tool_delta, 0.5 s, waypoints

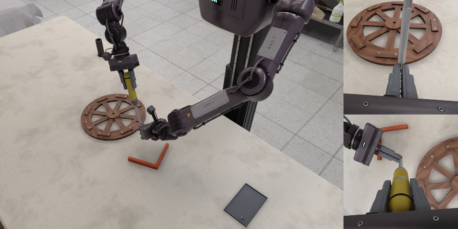R -177 735 911, 20 90 -39, -92 31 25, 29. L -133 898 833, -54 56 62, 79 9 61, 2. Base. Camera 1739, -1 70 71, 100 1 0

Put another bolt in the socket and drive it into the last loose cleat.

R499501500500500591471 L500500500500500500499 B500500500
